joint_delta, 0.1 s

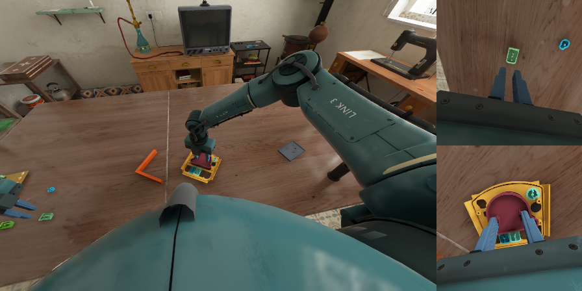R joints 92 4 -128 76 -78 54 98, 476 -17 44, 1 0 -100, -51 -86 0, 42. L joints 57 88 -81 89 -90 66 83, 350 554 82, 0 0 -100, 99 -14 0, 14. Torso joints 412. Base. Camera 104 -15 574, 62 -12 -77, -20 -98 0

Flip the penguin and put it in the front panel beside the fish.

R499499499499500499505492 B500500500
